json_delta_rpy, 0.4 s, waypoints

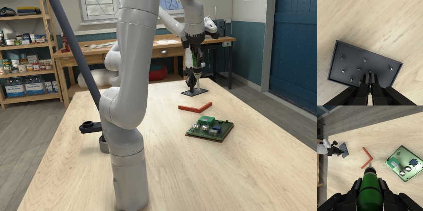R 387 110 1058, 17 44 -88, 4 -90 -44, 37. L 492 573 788, 0 0 -100, -67 -74 0, 2. Camera 71 -945 1265, 12 93 -34, 99 -16 -7

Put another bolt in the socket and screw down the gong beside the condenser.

{"right": {"position": {"x": -0.1, "y": -0.3, "z": 1.5}, "rotation": {"roll": 0.1, "pitch": -0.1, "yaw": 0.0}, "grip": 0.33}, "left": {"position": {"x": -5.4, "y": -21.8, "z": 35.9}, "rotation": {"roll": -4.0, "pitch": 1.1, "yaw": -6.2}, "grip": 0.00}}
